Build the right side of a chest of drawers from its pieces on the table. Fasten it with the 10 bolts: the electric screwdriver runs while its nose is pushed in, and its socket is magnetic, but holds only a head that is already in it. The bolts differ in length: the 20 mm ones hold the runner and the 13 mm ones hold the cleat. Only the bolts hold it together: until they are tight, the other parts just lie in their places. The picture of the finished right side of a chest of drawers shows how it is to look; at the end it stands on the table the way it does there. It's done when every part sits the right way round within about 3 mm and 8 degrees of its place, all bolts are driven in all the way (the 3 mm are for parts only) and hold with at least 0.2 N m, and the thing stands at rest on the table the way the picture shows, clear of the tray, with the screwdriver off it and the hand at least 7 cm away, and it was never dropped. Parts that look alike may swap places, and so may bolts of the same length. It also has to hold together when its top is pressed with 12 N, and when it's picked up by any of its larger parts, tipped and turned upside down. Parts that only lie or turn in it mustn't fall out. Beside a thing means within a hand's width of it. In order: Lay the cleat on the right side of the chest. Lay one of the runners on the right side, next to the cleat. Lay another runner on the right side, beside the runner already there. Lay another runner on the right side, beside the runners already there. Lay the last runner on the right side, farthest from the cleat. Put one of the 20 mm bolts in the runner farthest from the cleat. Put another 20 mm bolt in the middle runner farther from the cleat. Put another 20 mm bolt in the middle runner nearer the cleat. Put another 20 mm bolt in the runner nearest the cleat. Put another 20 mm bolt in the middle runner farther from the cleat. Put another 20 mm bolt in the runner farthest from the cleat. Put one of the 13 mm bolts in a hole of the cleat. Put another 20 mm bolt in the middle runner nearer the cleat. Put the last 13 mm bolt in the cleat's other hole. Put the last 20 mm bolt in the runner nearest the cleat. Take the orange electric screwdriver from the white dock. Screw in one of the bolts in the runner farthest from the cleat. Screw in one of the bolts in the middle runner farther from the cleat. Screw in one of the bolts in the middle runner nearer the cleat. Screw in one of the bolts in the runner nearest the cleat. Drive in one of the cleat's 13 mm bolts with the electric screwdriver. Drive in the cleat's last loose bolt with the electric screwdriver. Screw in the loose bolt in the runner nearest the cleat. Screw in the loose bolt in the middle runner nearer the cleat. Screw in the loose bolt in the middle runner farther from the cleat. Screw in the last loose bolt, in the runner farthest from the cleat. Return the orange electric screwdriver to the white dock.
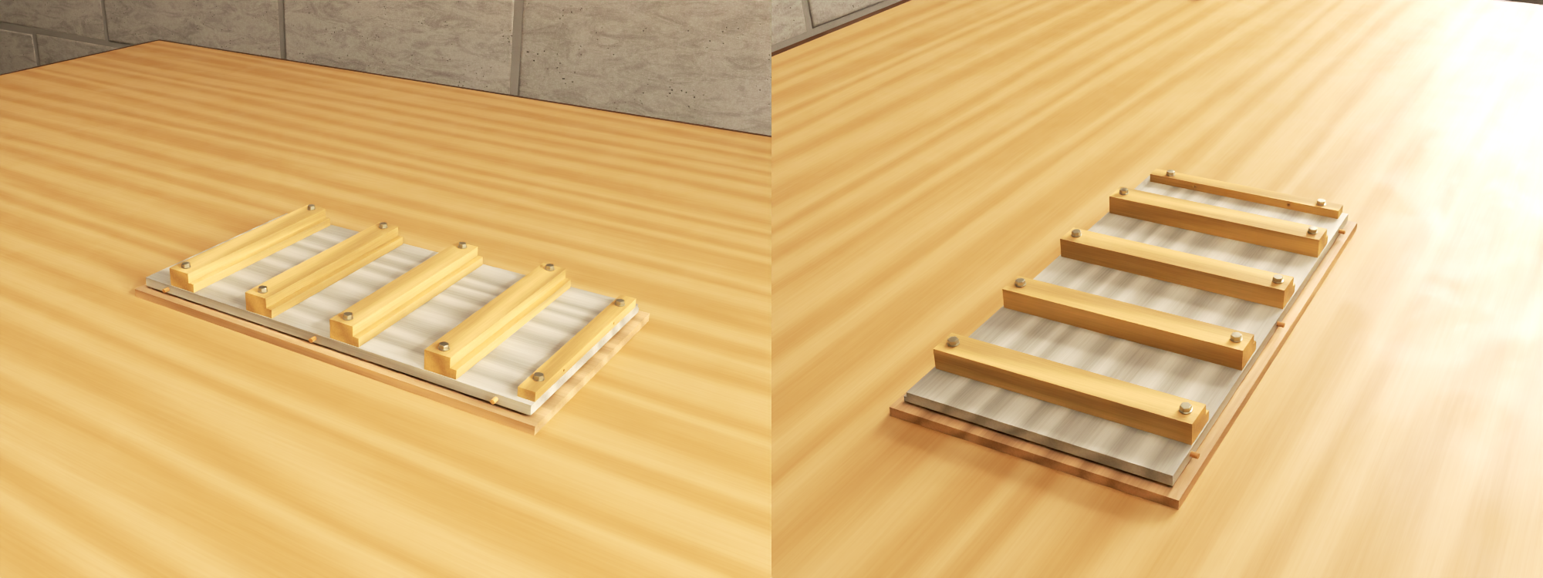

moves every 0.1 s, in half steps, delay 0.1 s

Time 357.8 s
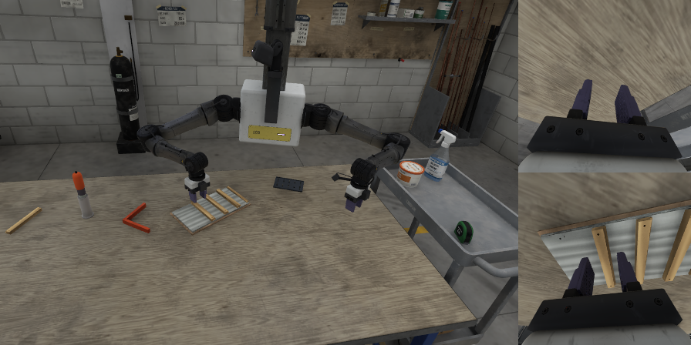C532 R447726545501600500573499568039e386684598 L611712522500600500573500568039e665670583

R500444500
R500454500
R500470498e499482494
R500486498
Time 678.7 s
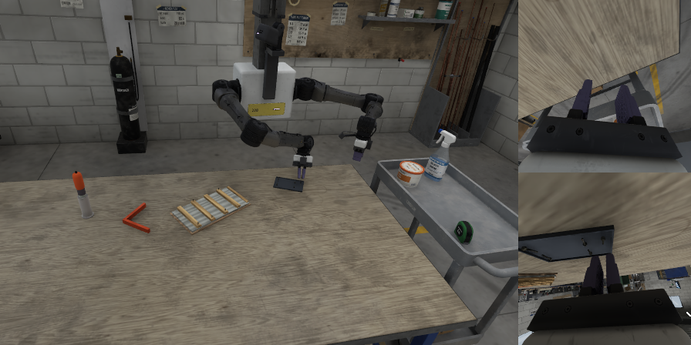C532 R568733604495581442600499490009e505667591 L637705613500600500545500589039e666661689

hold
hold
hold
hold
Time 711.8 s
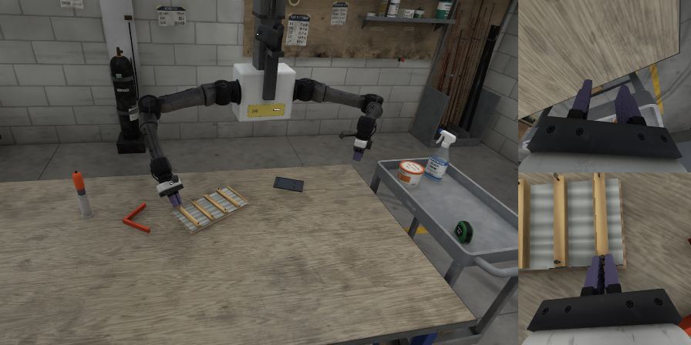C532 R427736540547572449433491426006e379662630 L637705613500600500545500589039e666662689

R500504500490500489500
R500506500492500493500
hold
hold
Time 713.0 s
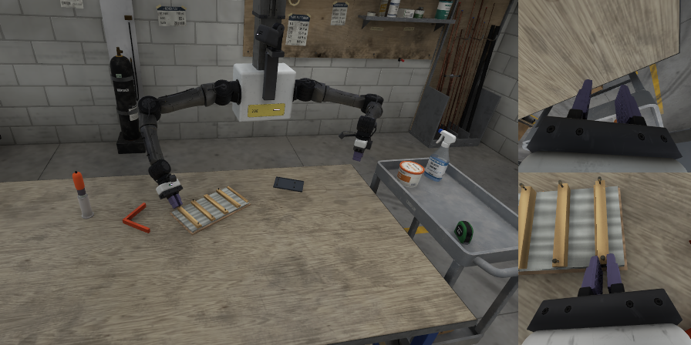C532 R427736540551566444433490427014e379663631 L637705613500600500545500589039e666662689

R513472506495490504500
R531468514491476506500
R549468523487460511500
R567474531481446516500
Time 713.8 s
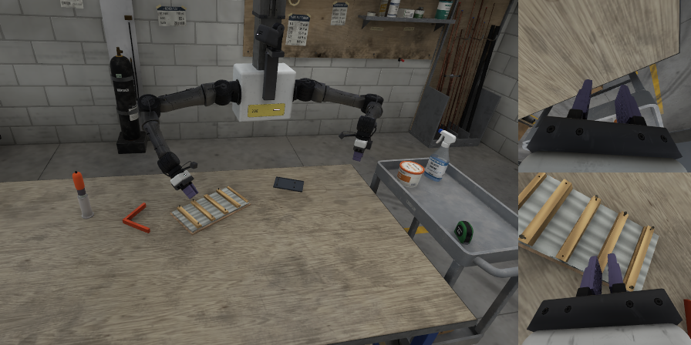C532 R448727550567566465489463408014e379663629 L637705613500600500545500589039e666662689

R586498543467426513500e519514469
R586500543464426509500
R585498542464428506500
R582500542463428503500
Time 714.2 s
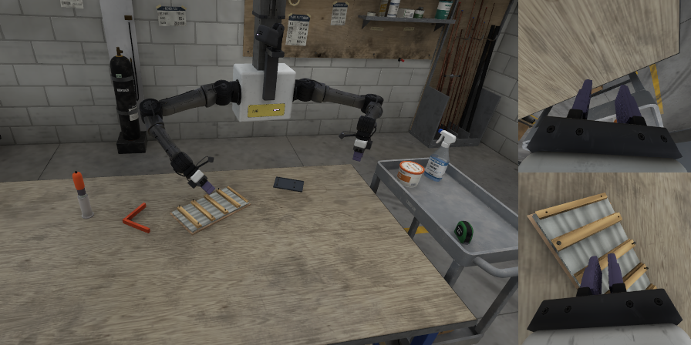C532 R466727560574566487538443428014e384667623 L637705613500600500545500589039e666662689

R584500544462428501500
R581502544463428499500
R579502543463430496500
R577500542462430493500
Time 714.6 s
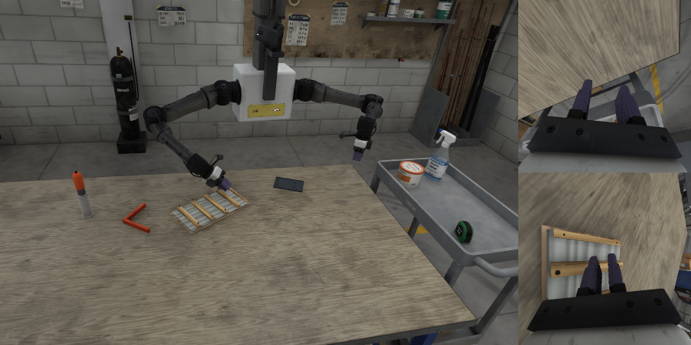C532 R483727569575566509566429475014e391673615 L637705613500600500545500589039e666662689

R577498542461430491500e546524458
R578498540462430489500
R578500538463432487500
R577502539464432485500
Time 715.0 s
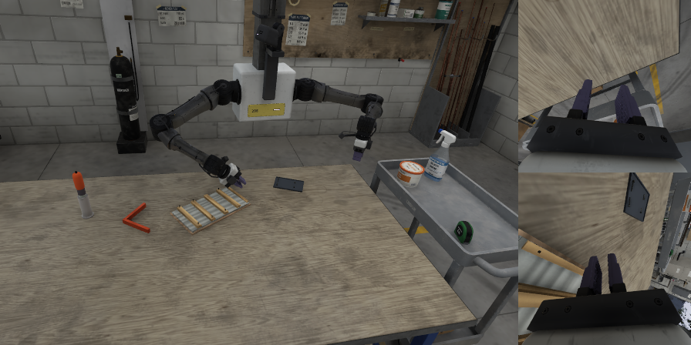C532 R500727577570566528559425529014e402679606 L637705613500600500545500589039e666661689

R575500543465430484500
R575500543466430479500
R576500541467432478500e575522461
R576502541467430478500
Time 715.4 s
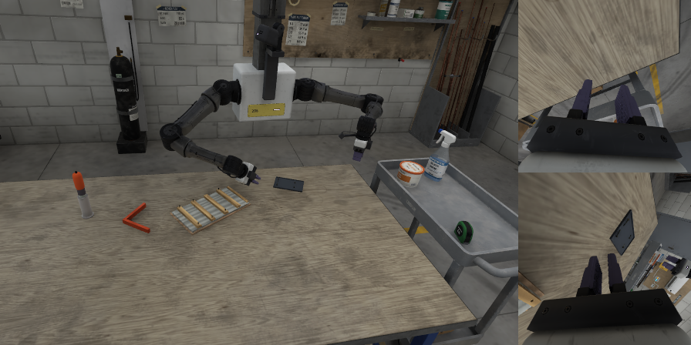C532 R516727586560567544523433570014e416686598 L637705613500600500545500589039e666661689

R575500538468430476500
R577500539470430472500
R577498539472430473500
R577500539473430472500e597512475
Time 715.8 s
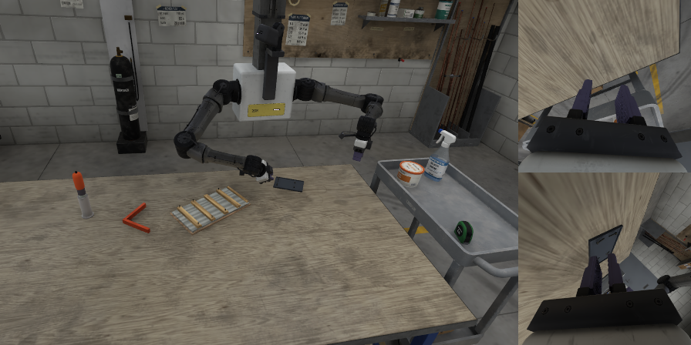C532 R532727594546569556471452583014e435690591 L637705613500600500545500589039e666661689

R576500537474430470500
R574500536476430469500
R573500537478430470500
R570504535480432471500
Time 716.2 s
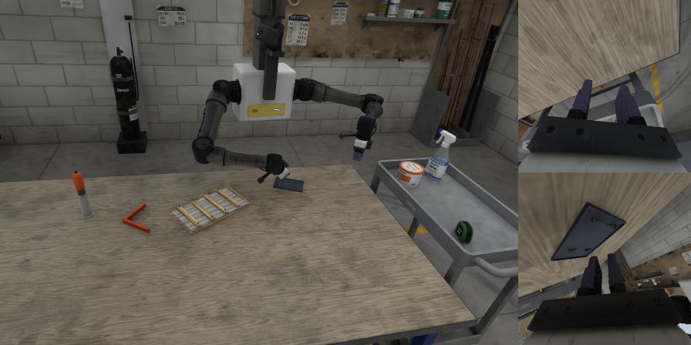C532 R549727602530572563424477561014e457692588 L637705613500600500545500589039e666661689

R565506532483436474500e593498500
R550512526487450478500
R535518516490466485500
R516518508495482492500
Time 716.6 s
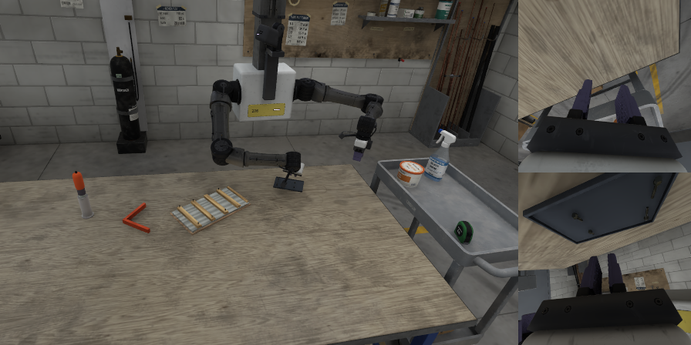C532 R561729608515575564403498526014e473693589 L637705613500600500545500589039e666661689

R504514505
R500510500
R500504500498500499500
hold
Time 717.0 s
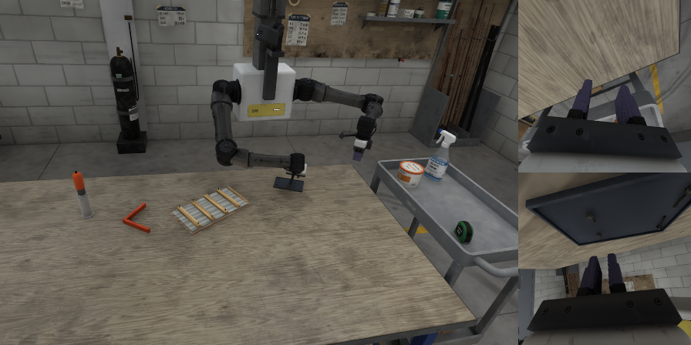C532 R562732609513576564402500521014e475694589 L637705613500600500545500589039e666661689

R500500500500500500500
hold
hold
hold
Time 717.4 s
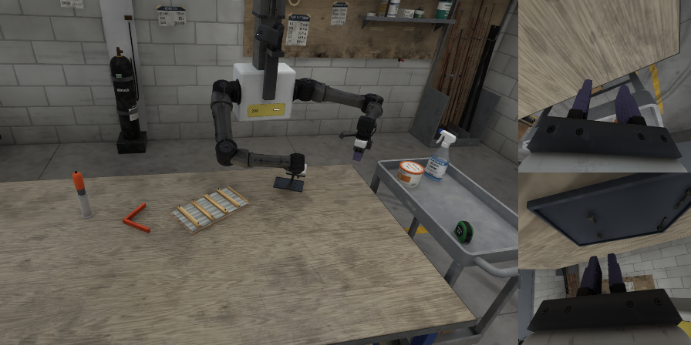C532 R563732609514576564402500521014e475694589 L637705613500600500545500589039e666661689

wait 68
R500504500500498500500
R500512500
R502520501500496500500
R501524503500494500500
R501524503500494500500
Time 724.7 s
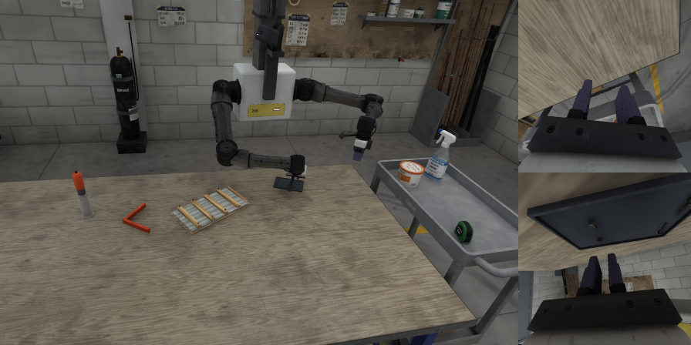C532 R563735609512576564402500518014e476695590 L637705613500600500545500589039e666661689

R500522500500496500500
R500518500
R500514500
R500510500
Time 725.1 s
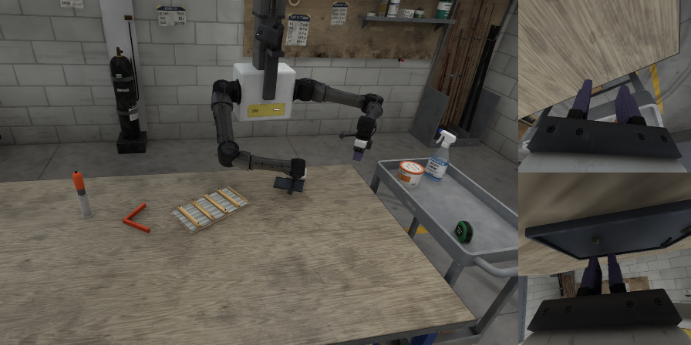C532 R563739610510576565401500516014e477697591 L637705613500600500545500589039e666661689

R500506500
R500504500
R500502500500500500495
hold
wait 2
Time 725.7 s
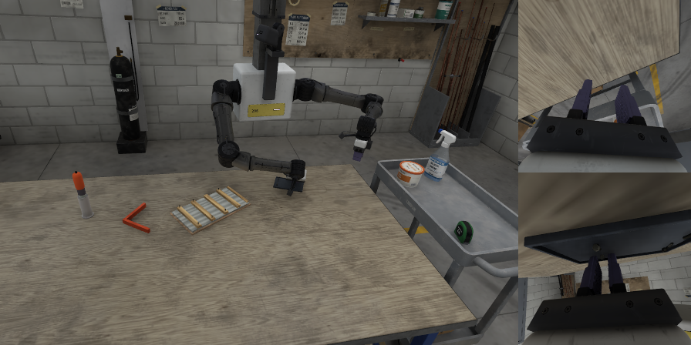C532 R563740610510576565401500516014e477697592 L637705613500600500545500589039e666661689

hold
R500502500500500500497
hold
hold
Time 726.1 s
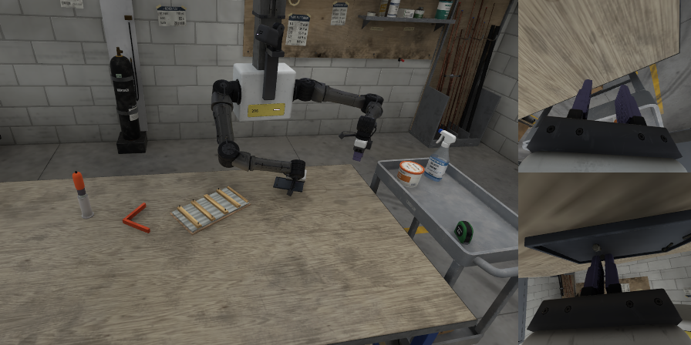C532 R563740609510576565401500516006e477697592 L637705613500600500545500589039e666661689

hold
R500502500500500500497
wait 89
R499500502
R499494502
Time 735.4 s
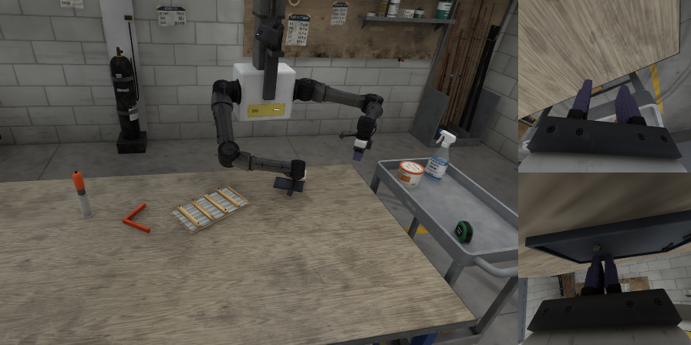C532 R563740609510576565401500516006e477697592 L637705613500600500545500589039e666661689

R495484497497500501500
R486476489492502502500e484476483
R472474476484508507500
R453480465474512512500
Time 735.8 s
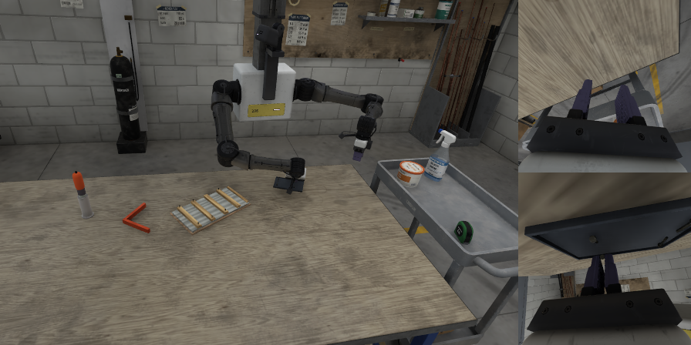C532 R561737608510578561401499517006e474693589 L637705613500600500545500589039e666662689

R437488453466514517500
R426494444461518518500
R421496438458520519500
R419498437457520521500
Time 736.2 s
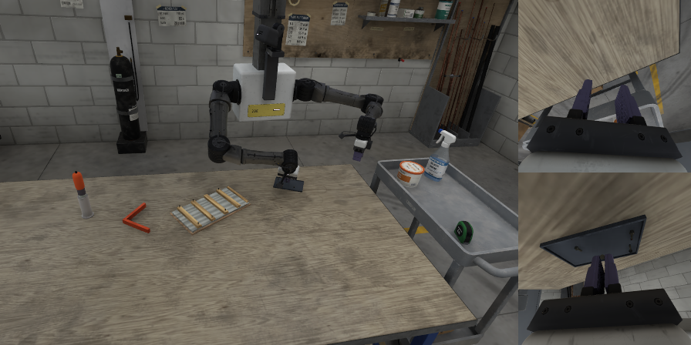C532 R547734598506592538405494530006e461684584 L637705613500600500545500589039e666662689

R421498438456518522500e449452488
R422498439456518522500
R422496439457520521500
R421496438457520521500
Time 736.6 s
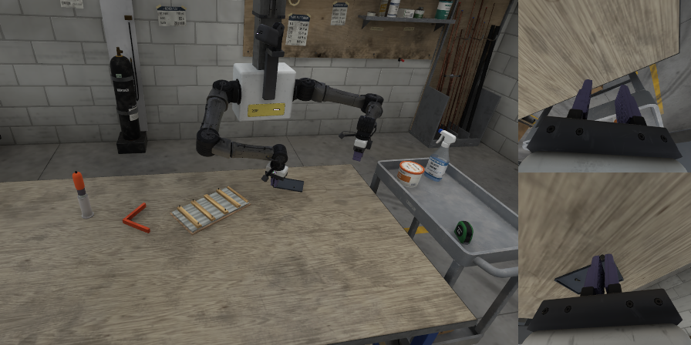C532 R530733584494600507411492546006e450676582 L637705613500600500545500589039e666661689

R421494438457518521500
R423496442457518521500
R427500447461518518500
R441506455470514515500
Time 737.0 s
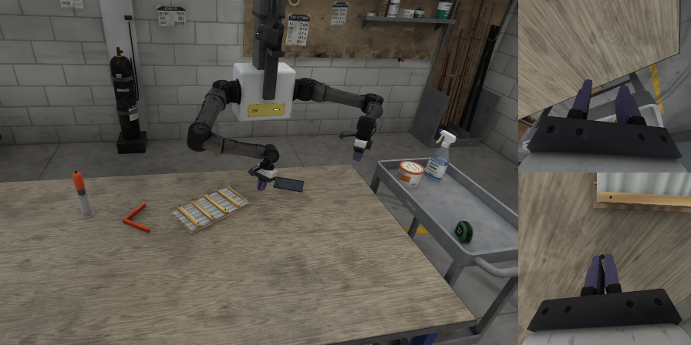C532 R513732572479595478420496560006e442671583 L637705613500600500545500589039e666661689

R457512467479508511500
R476514481490504505500
R491512492496502502500
R497508498
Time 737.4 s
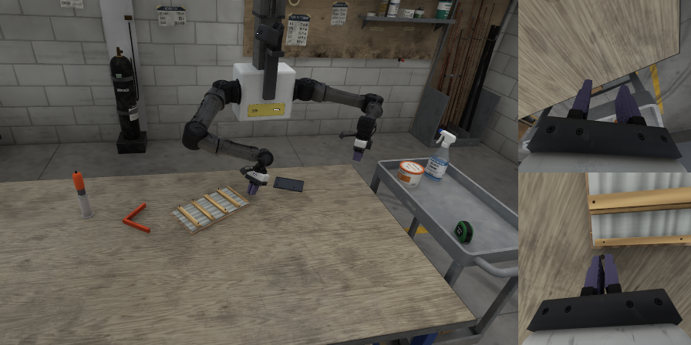C532 R505735565471590467424499565006e440671583 L637705613500600500545500589039e666661689

hold
hold
hold
hold
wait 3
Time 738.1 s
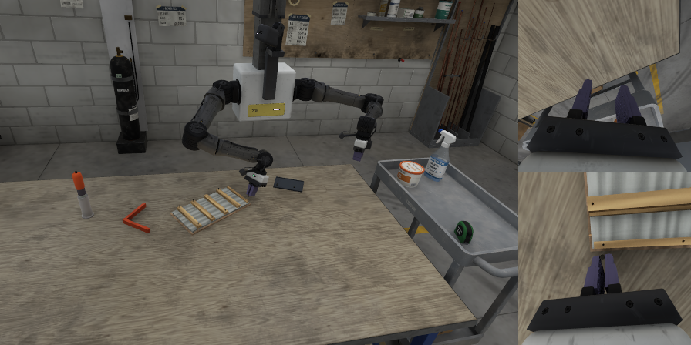C532 R505735565471590467424499565006e439672583 L637705613500600500545500589039e666661689

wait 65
R498500499
R492504493500498500500
R488506488502496501500
R487508487
R488506488
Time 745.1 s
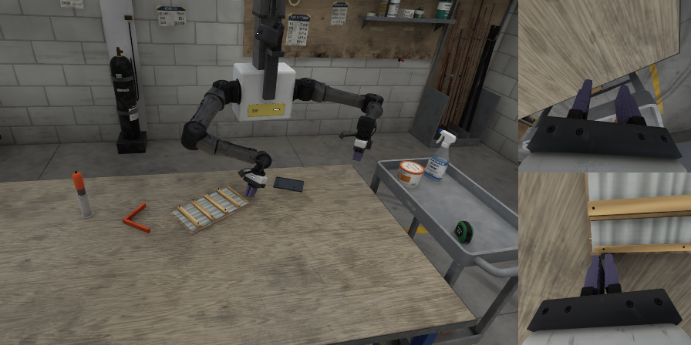C532 R503736564471590468423498563006e438671584 L637705613500600500545500589039e666661689

R491504492
R495504497
R497506501e501496498
R499506502
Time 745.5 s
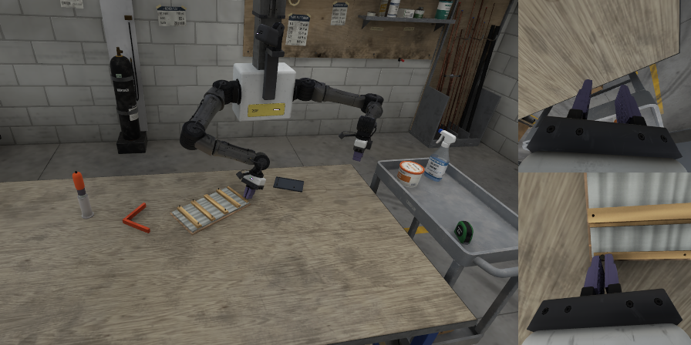C532 R501738563471590468423498563006e437671584 L637705613500600500545500589039e666661689

hold
R500502500
R498502499
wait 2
R498502499
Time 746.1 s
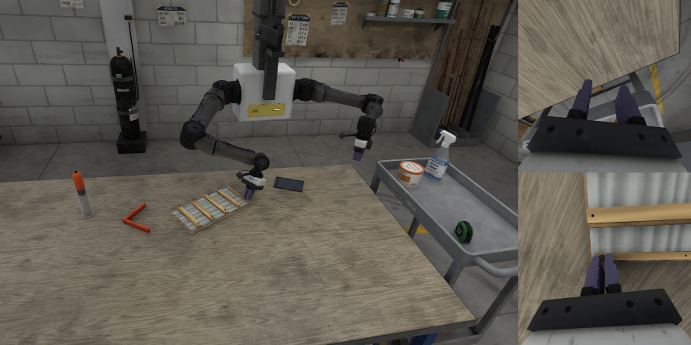C532 R501738562471590467423498563006e437671584 L637705613500600500545500589039e666661689

R498502499
R498502499496500502500
R498502499490500508500
R500502500488500512500
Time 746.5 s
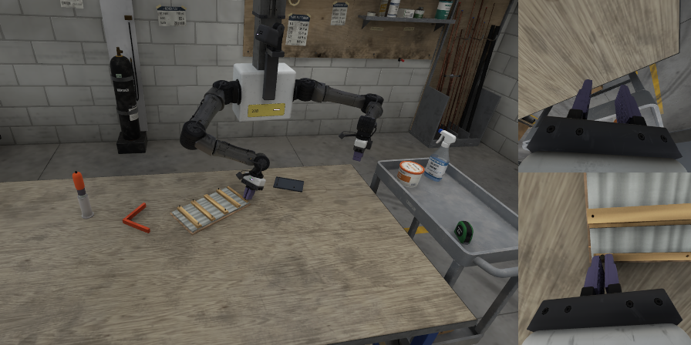C532 R501738562469588465423498563006e438671584 L637705613500600500545500589039e666661689

R500502500490500508500
R500500500496500502500
hold
hold
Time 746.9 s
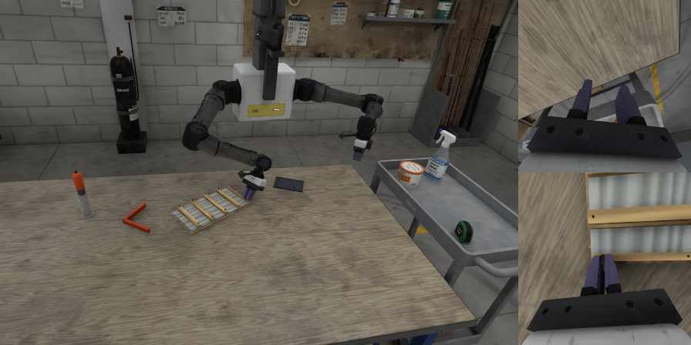C532 R501738562466586461423498563006e440672583 L637705613500600500545500589039e666661689

hold
R500500500
hold
hold
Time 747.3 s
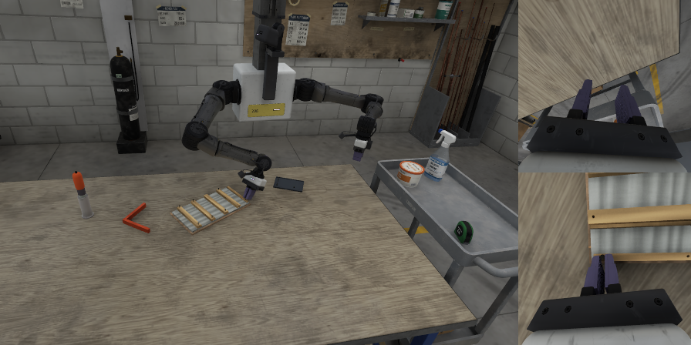C532 R501738562466586461423498563006e440672583 L637705613500600500545500589039e666661689

hold
hold
hold
hold
hold
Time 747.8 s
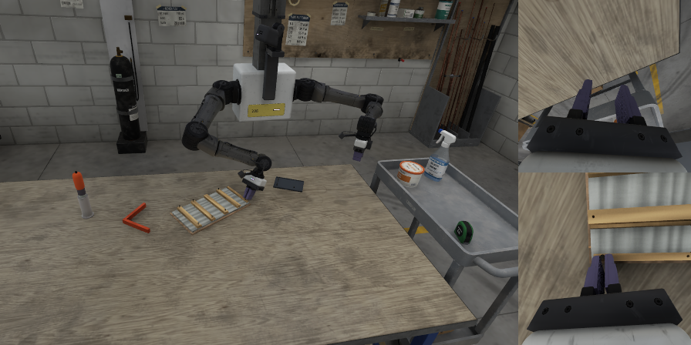C532 R501738562466586461423498563006e440672583 L637705613500600500545500589039e666661689

hold
hold
hold
hold
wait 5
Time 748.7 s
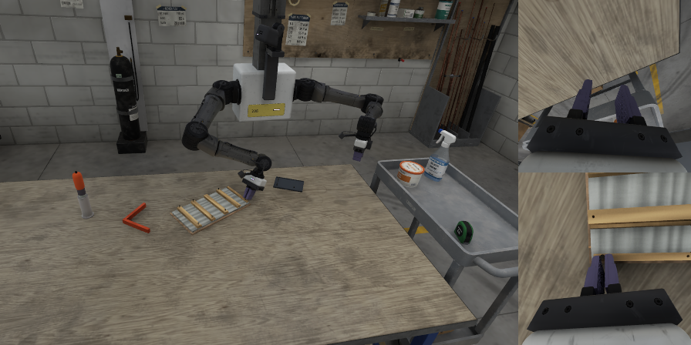C532 R501738562466586461423498563006e440672583 L637705613500600500545500589039e666661689

hold
hold
hold
hold
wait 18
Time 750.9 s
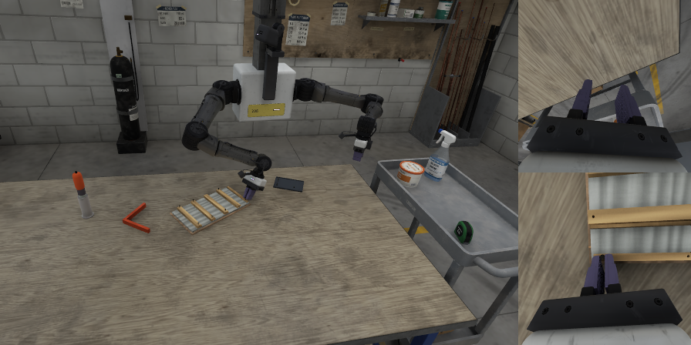C532 R501738562466586461423498563006e440672583 L637705613500600500545500589039e666661689

hold
hold
hold
hold
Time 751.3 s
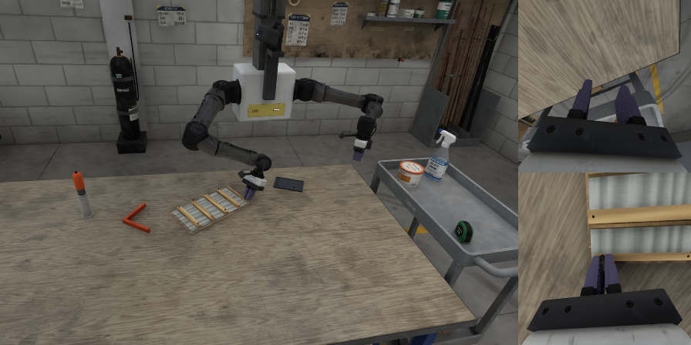C532 R501738562466586461423498563006e440672583 L637705613500600500545500589039e666661689

hold
hold
hold
hold
